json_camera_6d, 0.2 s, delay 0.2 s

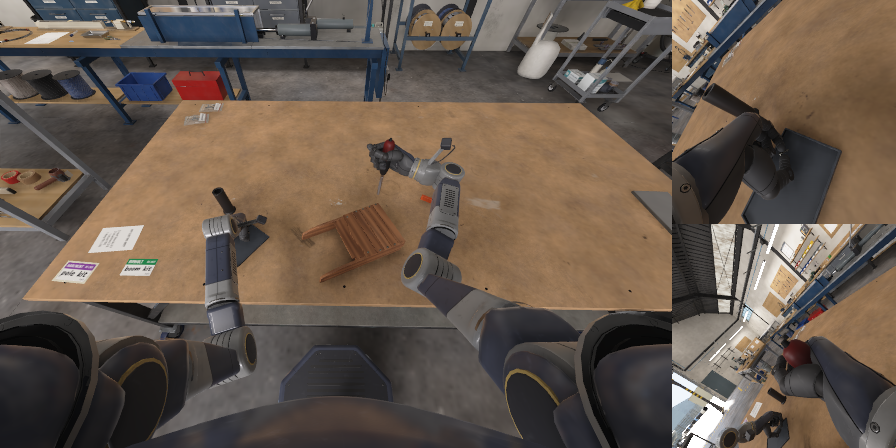R 84 -191 639, -97 18 -14, -23 -83 51, 0, tips 35 66 102, 20 39 67, 5 38 67, -9 33 63, -22 32 60. L -325 40 823, 0 58 82, 31 78 -55, 0, tips 17 -36 106, 19 -57 107, 7 -43 74, -10 -40 66, -21 -39 59. Base. Head 0 55. Camera 699, 0 -57 -82
{"right": {"position": [0.084, -0.191, 0.639], "rotation": [0.026, -0.528, -0.849, -0.233, -0.829, 0.508], "gripper": 0.000, "thumb": [0.035, 0.066, 0.102], "index": [0.020, 0.039, 0.067], "middle": [0.005, 0.038, 0.067], "ring": [-0.009, 0.033, 0.063], "little": [-0.022, 0.032, 0.060]}, "left": {"position": [-0.325, 0.040, 0.823], "rotation": [0.951, -0.253, 0.179, 0.309, 0.778, -0.547], "gripper": 0.000, "thumb": [0.017, -0.036, 0.106], "index": [0.019, -0.057, 0.107], "middle": [0.007, -0.043, 0.074], "ring": [-0.010, -0.040, 0.066], "little": [-0.021, -0.039, 0.059]}, "base": [0.000, 0.000, 0.000], "head": [-0.001, 0.958]}

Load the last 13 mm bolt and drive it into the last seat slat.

{"right": {"position": [0.084, -0.191, 0.639], "rotation": [0.020, -0.527, -0.850, -0.233, -0.829, 0.508], "gripper": 0.000, "thumb": [0.034, 0.068, 0.099], "index": [0.021, 0.046, 0.057], "middle": [0.005, 0.045, 0.058], "ring": [-0.010, 0.042, 0.056], "little": [-0.023, 0.041, 0.048]}, "left": {"position": [-0.325, 0.035, 0.816], "rotation": [0.951, -0.253, 0.179, 0.310, 0.777, -0.548], "gripper": 0.001, "thumb": [0.017, -0.036, 0.106], "index": [0.018, -0.060, 0.108], "middle": [0.007, -0.043, 0.074], "ring": [-0.010, -0.040, 0.066], "little": [-0.021, -0.039, 0.059]}, "base": [0.000, 0.000, 0.000], "head": [-0.002, 0.958]}
